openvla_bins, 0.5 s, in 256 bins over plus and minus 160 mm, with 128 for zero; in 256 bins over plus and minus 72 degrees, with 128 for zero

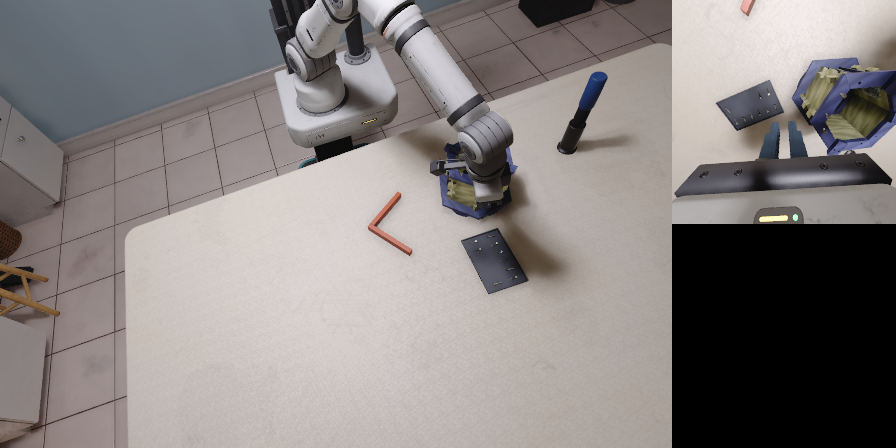R 321 -53 887, 31 41 86, 0 -90 44, 12. Base. Camera 937, -17 -50 -85

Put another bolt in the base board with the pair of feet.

154 205 151 127 171 89 28 128 128 128
